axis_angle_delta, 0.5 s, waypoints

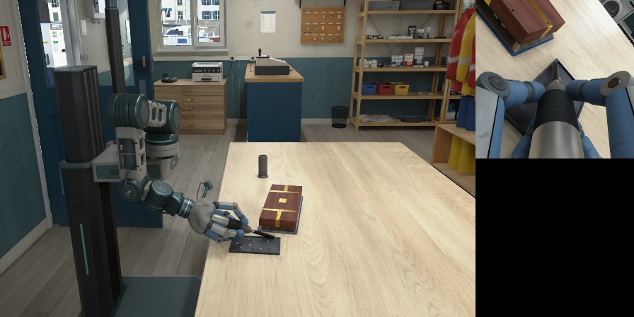R 423 -385 805, 90 4 -44, 4 -100 -1, 25, tips 0 -27 156, 30 0 157, 0 17 157, -16 0 157. Base. Camera 431 -1495 1374, -1 95 -30, 100 1 -1

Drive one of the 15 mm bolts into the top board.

position: 0.3 0.1 0.3; rotation: 0.91 0.23 -0.33 6.1; gripper: 1.0; thumb: 0.0 2.7 -1.5; index: -4.7 -0.3 -3.6; middle: 0.2 -3.5 -2.5; ring: 3.3 -0.4 -2.4
base: 0.0 0.0 0.0
